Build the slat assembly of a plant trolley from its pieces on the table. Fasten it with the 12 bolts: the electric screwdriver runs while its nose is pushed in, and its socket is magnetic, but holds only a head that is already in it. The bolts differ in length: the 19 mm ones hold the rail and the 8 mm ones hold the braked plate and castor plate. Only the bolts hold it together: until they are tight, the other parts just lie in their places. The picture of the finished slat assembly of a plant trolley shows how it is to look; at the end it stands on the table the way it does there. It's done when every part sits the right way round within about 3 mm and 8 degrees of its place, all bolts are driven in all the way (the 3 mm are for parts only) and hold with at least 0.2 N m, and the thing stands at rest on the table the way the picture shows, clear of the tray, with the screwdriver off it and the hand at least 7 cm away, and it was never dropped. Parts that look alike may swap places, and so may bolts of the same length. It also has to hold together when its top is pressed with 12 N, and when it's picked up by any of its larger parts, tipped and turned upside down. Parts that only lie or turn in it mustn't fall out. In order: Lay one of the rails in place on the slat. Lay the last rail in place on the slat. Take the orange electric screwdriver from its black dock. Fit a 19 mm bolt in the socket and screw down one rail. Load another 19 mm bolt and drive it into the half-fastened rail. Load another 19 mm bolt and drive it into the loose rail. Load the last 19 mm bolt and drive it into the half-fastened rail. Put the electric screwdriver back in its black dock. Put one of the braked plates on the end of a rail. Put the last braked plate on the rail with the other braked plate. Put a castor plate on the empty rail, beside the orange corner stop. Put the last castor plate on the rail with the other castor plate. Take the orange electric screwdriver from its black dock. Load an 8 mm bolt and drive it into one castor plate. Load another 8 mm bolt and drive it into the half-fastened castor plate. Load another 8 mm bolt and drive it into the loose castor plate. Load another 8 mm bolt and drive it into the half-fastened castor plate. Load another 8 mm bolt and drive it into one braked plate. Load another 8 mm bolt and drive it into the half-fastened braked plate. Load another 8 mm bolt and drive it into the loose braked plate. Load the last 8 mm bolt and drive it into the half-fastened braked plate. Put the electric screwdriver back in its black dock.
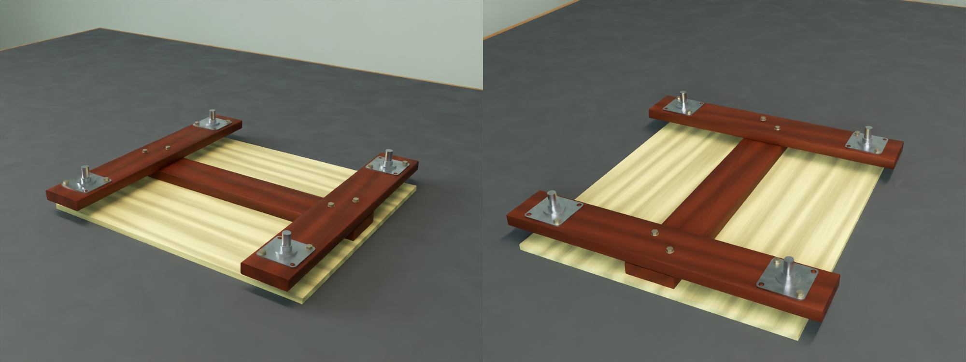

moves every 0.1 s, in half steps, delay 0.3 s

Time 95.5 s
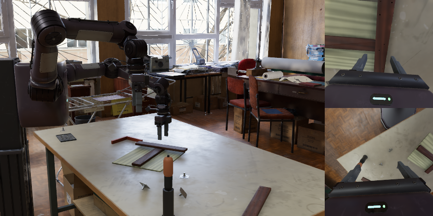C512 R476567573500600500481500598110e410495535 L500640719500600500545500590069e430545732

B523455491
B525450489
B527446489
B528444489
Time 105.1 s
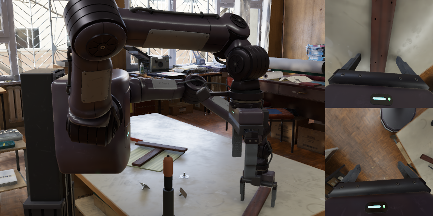C512 R541568430500600500500500600110e469495405 L589659566500600500588500453105e527551590

hold
hold
hold
hold
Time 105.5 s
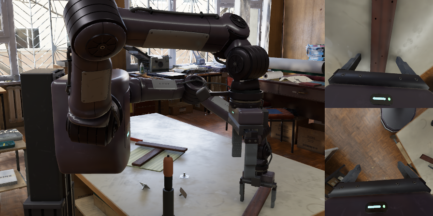C512 R541568430500600500500500600110e469495405 L589659566501600500588500453105e527552590

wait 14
L498498500500498500460
L498498500500498500460
L498498502500500500460
L496498502500500500460
L496498502500500500460
L498498502500500500460
L498498500500500500460
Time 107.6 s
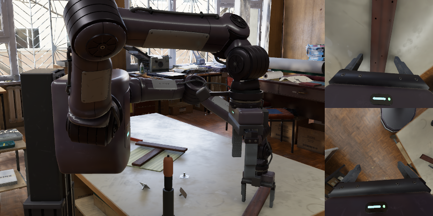C512 R541568430500600500500500600110e469495405 L589659566500600500589500454086e527552590

L498500500500500500460
L498500500500500500490
L498500500500500500490
L498500500500500500490
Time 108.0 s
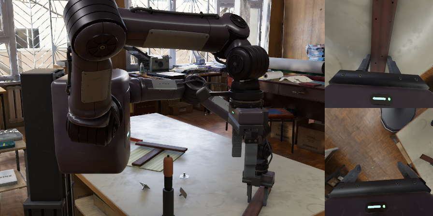C512 R541568430500600500500500600110e469495405 L589659566500600500589500454048e527552590

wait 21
L498496500
L498490500
L496476502
L494458502498502500500
L488442496490506500500
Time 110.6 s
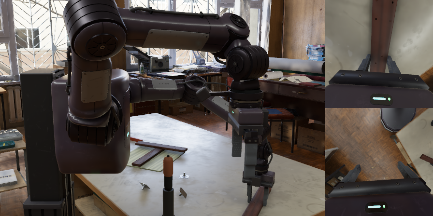C512 R541568430500600500500500600110e469495405 L589659566500600500589500454048e527552590

L476432486478510502500
L464426478464516502500
L452420470452522502500
L446416464444526500500
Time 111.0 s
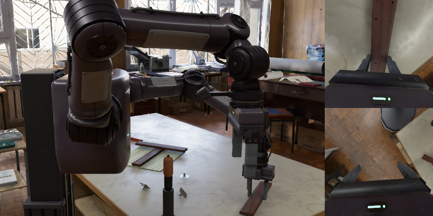C512 R541568430500600500500500600110e469495405 L588651565500600497588498452048e526547595

L446414462438528498500
L444412462436528494500
L442410464436526492500
L440408466434522490500
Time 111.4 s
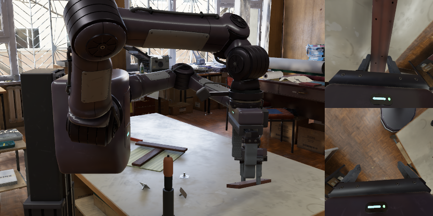C512 R541567431500600500500500600110e469495405 L578633559497593465579481442048e515541613

L440406468434520486500
L442404470434518484500
L444406470434514482500
L446406472434510480500
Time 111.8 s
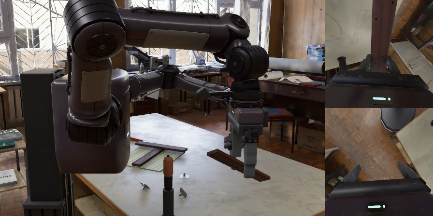C512 R541567431500600500500500600110e469495405 L566614551491567426565448445048e500545628

L446406474432508480500
L450412478436506480500
L454422484444502482500
L464440488458500488500
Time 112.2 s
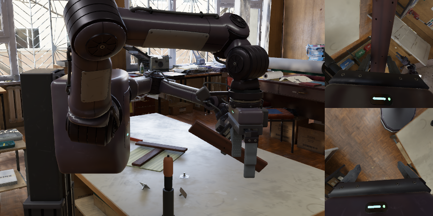C512 R541567431500600500500500600110e469495405 L555596545489531406552421468048e485553637

L476462492472500492500
L486480494484500496500
L494492498
hold
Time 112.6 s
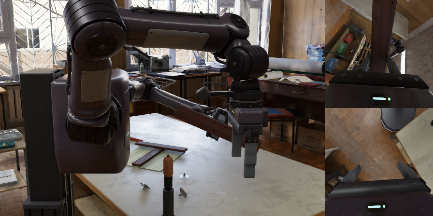C512 R541567431500600500500500600110e469495406 L545576540487488402538408507048e477559639

hold
hold
hold
hold
hold
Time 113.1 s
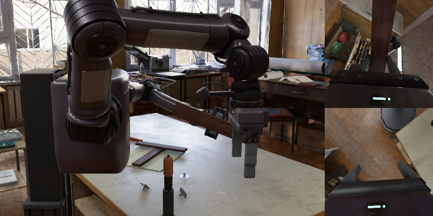C512 R541567431500600500500500600110e469495406 L543574540487481403537408513048e476561639

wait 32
B500500501
B500500507
B500500519
B500501533
B500501546
B500501556
B500501564
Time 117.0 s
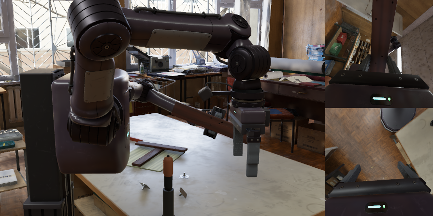C512 R543568433500600500497500600110e472495406 L542574542489481402536408514048e473561640

B500501569
B501501572
B501501572
B500501569
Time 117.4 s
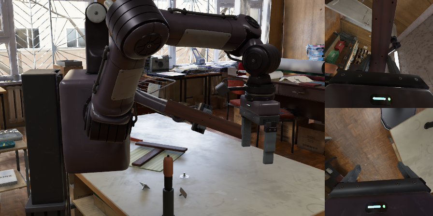C512 R555568453500600500480500598110e489495414 L536574560506481402534408520048e451561644

B500501563
B500501554
B500501543
B500500531
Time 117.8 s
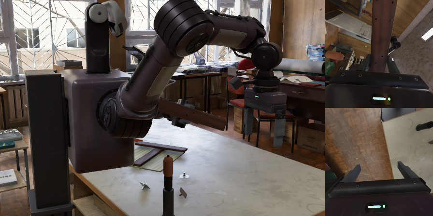C512 R565568480500600500459500591110e510495428 L523574581528481406528408527048e421561644

B500500518
hold
hold
hold
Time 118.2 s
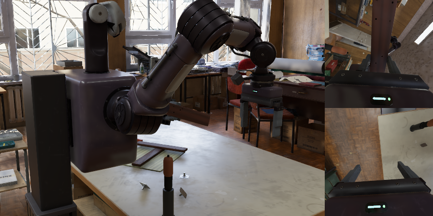C512 R568567499500600500447500585110e520495439 L512574593540481411524408531048e403561641

hold
hold
hold
hold
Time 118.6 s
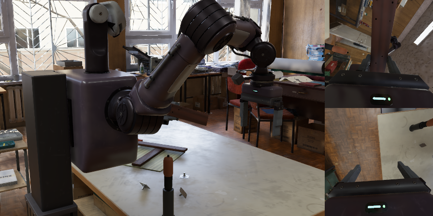C512 R568567500500600500446500584110e521495440 L511574593541481411524408531048e401561641

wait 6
L495504504501500506500
L492512512504500512500
L485526526510502525500
L476542541513502542500
L470556554518500554500
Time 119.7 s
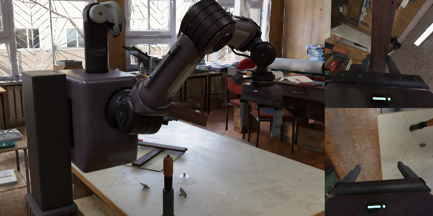C512 R568567500500600500446500584110e521495440 L511575594542483411527409530048e401560641

L468562560520498561500
L465564565521494563500
L462566566521490563500
L459568564524486563500
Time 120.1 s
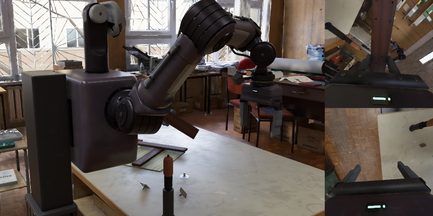C512 R568567500500600500446500584110e521495440 L506585604543508410557420521048e397555640

L458568561525482561500
L459568564523478560500
L459570567524474558500
L460570569526470555500
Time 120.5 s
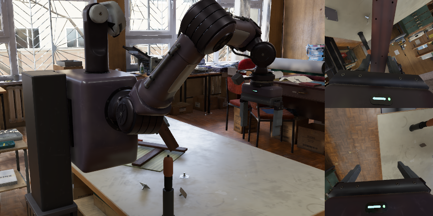C512 R568567500500600500446500584110e521495440 L497601620540542418586453518048e399551641

L463566572527466553500
L463564572530462550500
L460566574532460547500e512494503
Re504500505 L461564575532458542500
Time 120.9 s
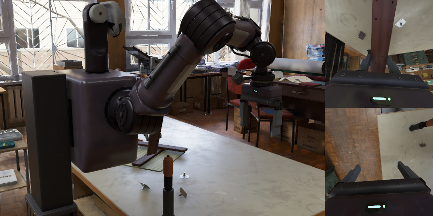C512 R568567500500600500446500584110e521495440 L488616635531571437594489533048e402550642

L464560574534456539500e512500503
L464558574537452535500
L466554575537452531500
L465558565533458526500
